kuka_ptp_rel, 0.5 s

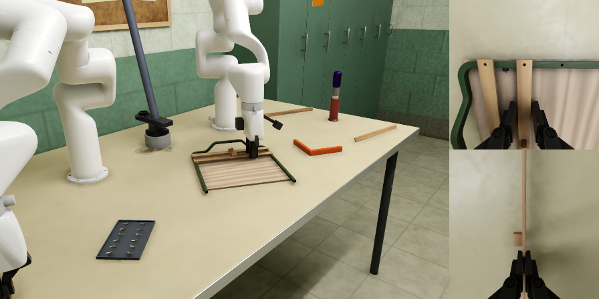R joints -18 35 -27 104 21 46 -36, 481 -709 51, 0 0 -100, -34 -94 0, 3. L joints 48 6 -14 146 2 29 88, 379 119 37, -1 2 -100, 83 -56 -2, 26. Camera 1127 -812 512, -64 68 -37, 73 68 -2

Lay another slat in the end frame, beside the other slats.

R: PTP_REL {A1 4.86, A2 -10.07, A3 0.27, A4 7.74, A5 -2.22, A6 4.18, A7 2.90}
R: GRIP(0.0)
L: PTP_REL {A1 -0.87, A2 -5.15, A3 -0.39, A4 -1.84, A5 0.47, A6 6.09, A7 -4.26}
L: GRIP(26.4)
